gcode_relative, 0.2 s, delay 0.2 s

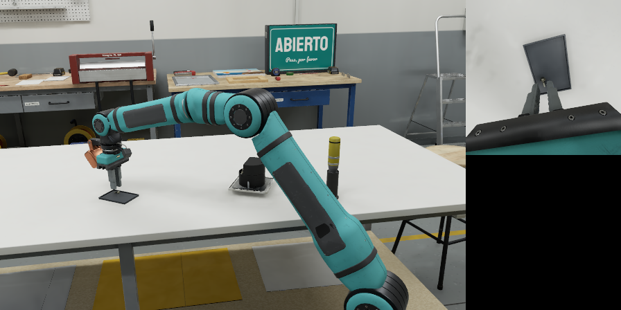R 643 700 38, 0 0 -100, -82 58 0, 16. Camera -814 509 607, 94 -15 -32, -16 -99 -2

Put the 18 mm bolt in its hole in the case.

G91 G1 X-0.5 Y-0.7 Z-7.0
